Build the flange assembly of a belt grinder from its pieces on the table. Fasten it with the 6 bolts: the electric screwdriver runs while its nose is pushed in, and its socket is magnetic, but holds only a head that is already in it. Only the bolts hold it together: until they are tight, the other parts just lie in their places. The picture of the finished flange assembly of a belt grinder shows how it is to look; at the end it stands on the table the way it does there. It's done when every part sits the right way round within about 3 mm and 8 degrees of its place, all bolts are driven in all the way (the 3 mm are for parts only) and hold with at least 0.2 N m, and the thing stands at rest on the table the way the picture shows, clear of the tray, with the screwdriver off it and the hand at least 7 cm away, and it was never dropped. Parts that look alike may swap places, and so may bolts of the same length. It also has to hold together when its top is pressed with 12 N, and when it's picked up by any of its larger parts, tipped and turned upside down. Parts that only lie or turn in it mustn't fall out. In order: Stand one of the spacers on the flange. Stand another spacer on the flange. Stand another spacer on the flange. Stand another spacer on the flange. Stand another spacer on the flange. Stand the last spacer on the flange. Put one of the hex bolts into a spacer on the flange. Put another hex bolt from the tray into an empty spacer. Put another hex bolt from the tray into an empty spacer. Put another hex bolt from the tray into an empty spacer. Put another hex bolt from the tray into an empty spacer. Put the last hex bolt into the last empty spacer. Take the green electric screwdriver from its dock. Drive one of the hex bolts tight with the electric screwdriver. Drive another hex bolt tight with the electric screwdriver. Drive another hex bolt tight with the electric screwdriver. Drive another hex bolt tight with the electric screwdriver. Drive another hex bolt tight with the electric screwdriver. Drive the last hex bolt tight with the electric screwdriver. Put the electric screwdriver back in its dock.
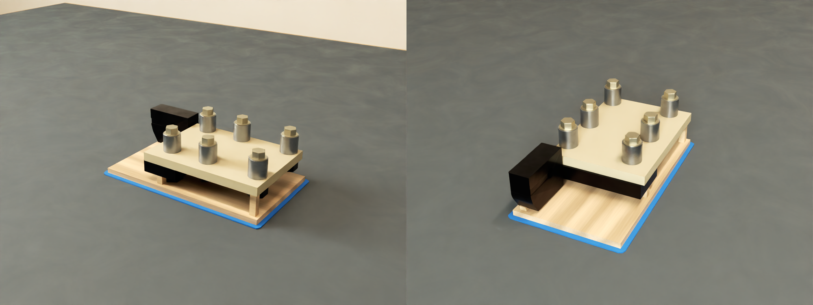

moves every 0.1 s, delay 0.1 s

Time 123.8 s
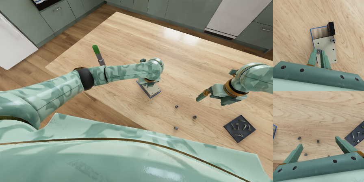C563 R595619294500600500598500481110e636542239 L518635330496596527599500517015e447584305

L517498505517505502500
L516499505517506501500
L517500506518506501500
L517501506517506501500
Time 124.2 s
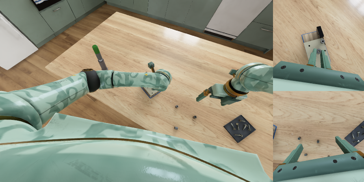C563 R595619294500600500598500481110e636542239 L525634333496585552600500508015e454584304

L515503506515506500500
L510506505512504500500
L506509503508503500500
L503510501504502500500
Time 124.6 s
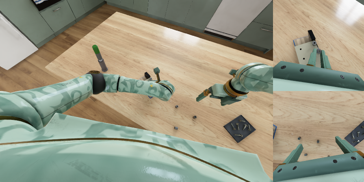C563 R595619294500600500598500481110e636542239 L531636335500572569600500501015e459585302

L501507500
L500504499
hold
L499500500500499500500
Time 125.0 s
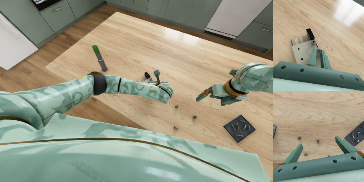C563 R595619294500600500598500481110e636542239 L532639336501571571600499500015e460586301

hold
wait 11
L500500500
L500502500
L500503500
